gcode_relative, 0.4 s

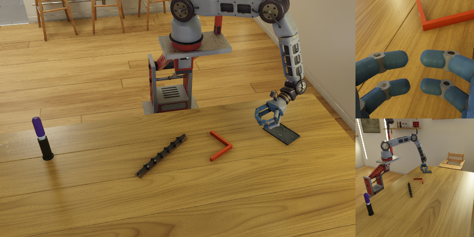R 708 232 77, 41 -79 -46, -91 -37 -18, 12, tips 18 -14 130, 18 14 131, -18 14 130, -18 -14 130. Base. Camera 1802 -410 1125, -74 17 -64, 22 98 1

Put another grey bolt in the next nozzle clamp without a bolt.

G91 G1 X-18.8 Y79.3 Z-19.5 A0.2 B7.5 C-10.8 S12.3
